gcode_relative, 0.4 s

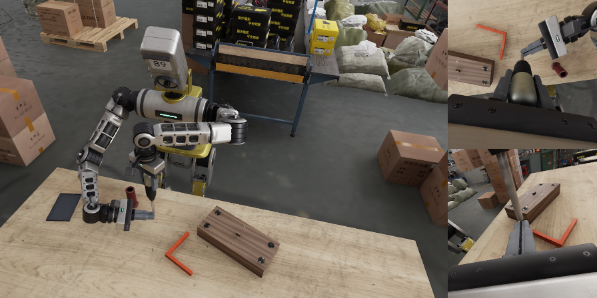R 454 42 149, -34 92 -22, 94 34 0, 2. L 451 53 330, 0 -1 -100, -38 -93 1, 36. Base. Camera 1074 384 1077, -75 -11 -65, -20 98 7

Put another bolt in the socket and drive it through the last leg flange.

T1 G91 G1 X0.1 Y-0.4 Z-0.1 A0.0 B0.0 C0.0 S0.0
T2 G91 G1 X0.9 Y-3.2 Z0.5 A0.0 B0.0 C0.0 S25.6
